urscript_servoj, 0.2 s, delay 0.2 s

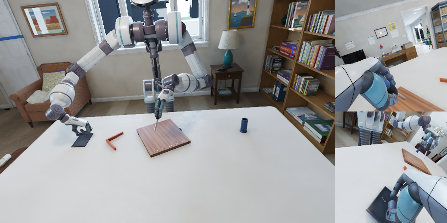R joints 29 60 -36 77 102 -80 -104, 507 -494 22, 1 0 -100, -20 98 0, 0, tips 24 43 133, 27 73 136, 8 54 93. L joints 7 26 -28 130 -2 -57 45, 540 57 179, 36 -29 -88, -92 2 -39, 21, tips 22 -36 153, 34 -79 154, 8 -77 154. Torso joints 562. Base. Camera 1546 199 760, -87 -7 -49, -4 100 -9
servoj([0.5104, 1.0444, -0.6259, 1.3526, 1.7717, -1.3974, -1.8219]) # right
rq_move(255) # right
set_thumb([0.024, 0.043, 0.133]) # right
set_index([0.027, 0.073, 0.136]) # right
set_middle([0.008, 0.054, 0.093]) # right
servoj([0.1227, 0.4603, -0.4841, 2.2668, -0.0300, -0.9990, 0.7780]) # left
rq_move(209) # left
set_thumb([0.022, -0.036, 0.153]) # left
set_index([0.034, -0.079, 0.154]) # left
set_middle([0.008, -0.077, 0.154]) # left
set_torso([0.562])
set_base([0.000, 0.000, 0.0000])

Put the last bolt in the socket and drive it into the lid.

servoj([0.4376, 1.0764, -0.5893, 1.3906, 1.8076, -1.3003, -1.7364]) # right
set_index([0.026, 0.073, 0.136]) # right
set_middle([0.009, 0.054, 0.093]) # right
servoj([0.1227, 0.4603, -0.4842, 2.2682, -0.0303, -1.0015, 0.7779]) # left
rq_move(240) # left
set_thumb([0.024, -0.068, 0.141]) # left
set_index([0.031, -0.062, 0.149]) # left
set_middle([0.009, -0.063, 0.147]) # left
